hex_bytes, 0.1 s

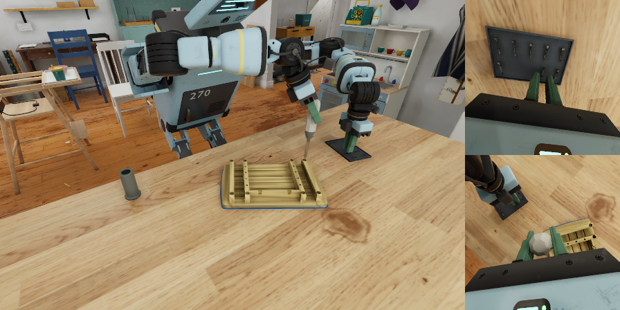R 246 305 675, 50 86 -4, -9 0 -100, 30. L 422 473 767, 0 100 0, 22 0 -98, 13. Base. Camera 506, -1 55 84, 100 1 0

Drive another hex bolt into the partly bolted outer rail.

7FC7FE806800800800FFD800800800800800800E1E800800800
